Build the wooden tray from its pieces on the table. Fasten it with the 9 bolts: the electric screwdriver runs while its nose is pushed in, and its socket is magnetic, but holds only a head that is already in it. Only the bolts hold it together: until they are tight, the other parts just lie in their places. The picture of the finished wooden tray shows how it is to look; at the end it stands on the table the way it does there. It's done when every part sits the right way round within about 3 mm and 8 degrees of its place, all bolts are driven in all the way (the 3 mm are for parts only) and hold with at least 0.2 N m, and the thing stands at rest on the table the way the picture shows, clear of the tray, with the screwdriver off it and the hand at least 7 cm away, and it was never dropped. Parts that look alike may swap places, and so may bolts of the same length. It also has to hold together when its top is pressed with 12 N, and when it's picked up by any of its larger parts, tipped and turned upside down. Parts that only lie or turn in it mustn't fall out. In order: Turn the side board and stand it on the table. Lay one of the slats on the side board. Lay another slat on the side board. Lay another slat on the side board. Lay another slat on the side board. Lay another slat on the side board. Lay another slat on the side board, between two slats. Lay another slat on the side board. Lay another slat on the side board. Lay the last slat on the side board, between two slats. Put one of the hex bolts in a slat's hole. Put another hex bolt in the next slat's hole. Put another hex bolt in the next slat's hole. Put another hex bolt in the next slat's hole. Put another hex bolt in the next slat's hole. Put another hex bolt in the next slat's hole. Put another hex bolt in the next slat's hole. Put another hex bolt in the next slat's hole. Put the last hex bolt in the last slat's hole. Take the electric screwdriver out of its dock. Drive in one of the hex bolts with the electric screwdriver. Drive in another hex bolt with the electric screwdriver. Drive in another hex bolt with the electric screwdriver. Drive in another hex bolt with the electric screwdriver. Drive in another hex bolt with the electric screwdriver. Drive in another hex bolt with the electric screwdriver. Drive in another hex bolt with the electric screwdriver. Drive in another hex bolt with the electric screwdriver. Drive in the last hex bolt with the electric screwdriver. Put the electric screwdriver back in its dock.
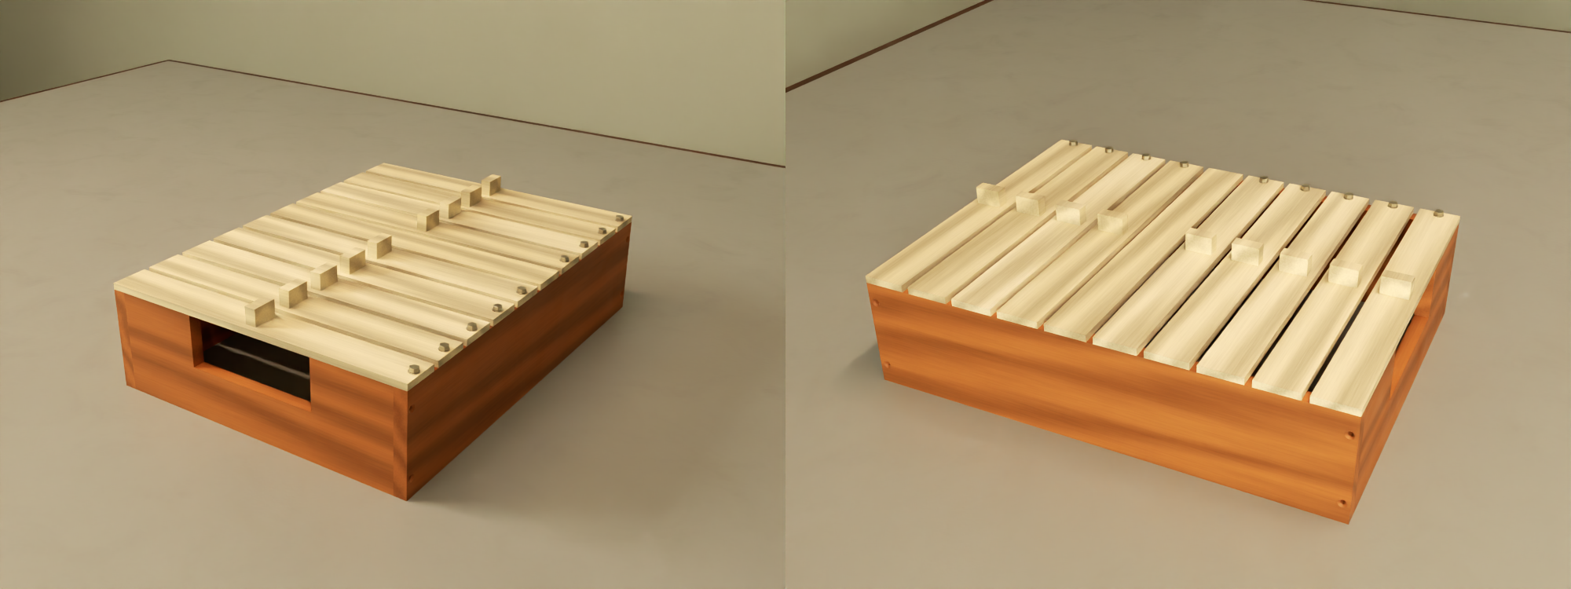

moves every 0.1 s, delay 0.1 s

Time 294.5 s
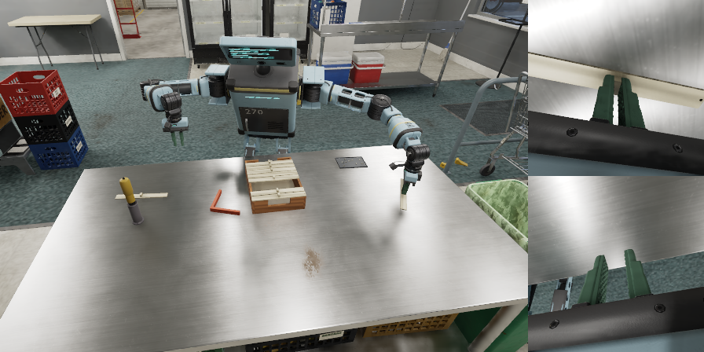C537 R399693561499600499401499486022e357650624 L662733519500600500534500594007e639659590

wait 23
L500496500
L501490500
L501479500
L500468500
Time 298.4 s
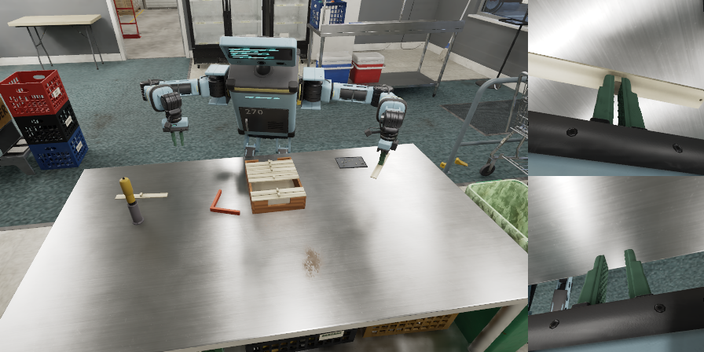C537 R399693561499600499401499486022e357650624 L626699530501600500557500582007e645651605

L450501512501510501500
L449501513501509501500
L450500513500509500500e496498487
L452499513500510500500
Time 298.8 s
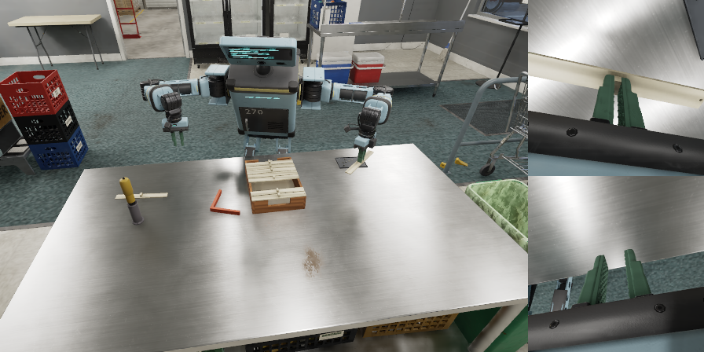C537 R399693561499600499401499486022e357650624 L604699536500600500568500573007e643651601

L452499513501510501500
L453499514501509501500e492499478
L453497514500509501500
L452497514500509500500
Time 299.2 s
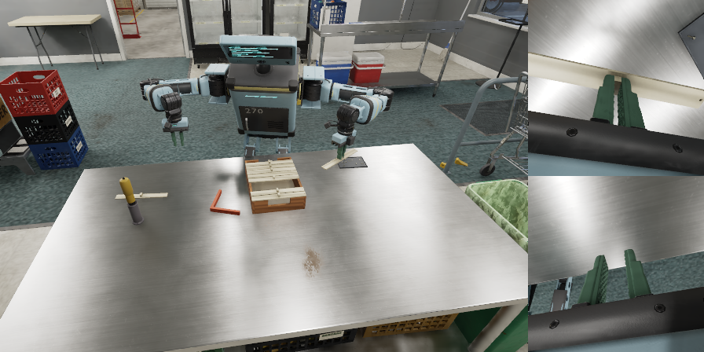C537 R399693561499600499401499486022e357649624 L583698542500600500578500563007e640650591

L451499514500510500500e483499467
L451500513500510501500
L453499514500509501500
L454498515501509500500
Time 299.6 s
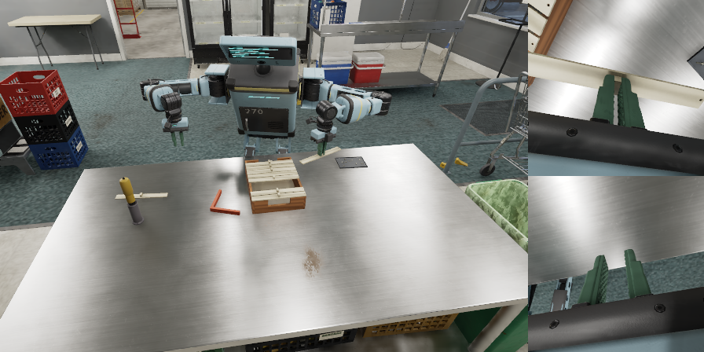C537 R399693561499600499401499486022e357650624 L561697548500600500586500550007e631651576

L453498514501509500500e468496463
Re500502499 L452498513500510501500
L453499512500510501500e460497465
L453499513500509500500
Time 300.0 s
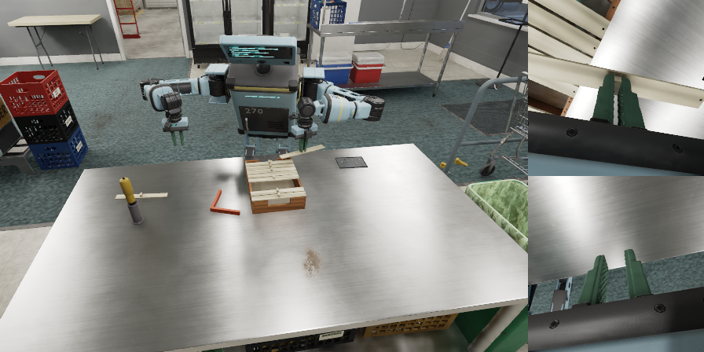C537 R399693561499600500401499486022e357651624 L540697554500600501593500537007e614650559

L452498512500509500500
L450501513500510501500
L451504513500509501500
L454507512500509500500e450500483
